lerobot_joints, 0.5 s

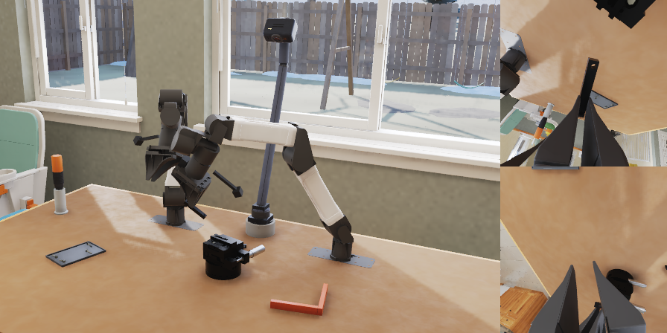R joints 31 -22 99 80 99 -57, 281 -242 239, 42 7 -90, -91 8 -42, 24. L joints 50 32 49 76 65 -30, 311 -76 193, -10 -55 -83, 99 4 -14, 10. Camera 1555 667 728, -87 -40 -28, -42 91 2
{"right_j1.pos": 30.8, "right_j2.pos": -21.9, "right_j3.pos": 98.6, "right_j4.pos": 79.7, "right_j5.pos": 99.1, "right_j6.pos": -57.3, "right_grip.pos": 32, "left_j1.pos": 49.5, "left_j2.pos": 31.8, "left_j3.pos": 49.3, "left_j4.pos": 76.0, "left_j5.pos": 64.6, "left_j6.pos": -30.3, "left_grip.pos": 13}

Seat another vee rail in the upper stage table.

{"right_j1.pos": 17.7, "right_j2.pos": -19.5, "right_j3.pos": 95.9, "right_j4.pos": 81.4, "right_j5.pos": 83.8, "right_j6.pos": -52.3, "right_grip.pos": 33, "left_j1.pos": 53.7, "left_j2.pos": 29.1, "left_j3.pos": 56.4, "left_j4.pos": 82.2, "left_j5.pos": 79.3, "left_j6.pos": -40.3, "left_grip.pos": 0}
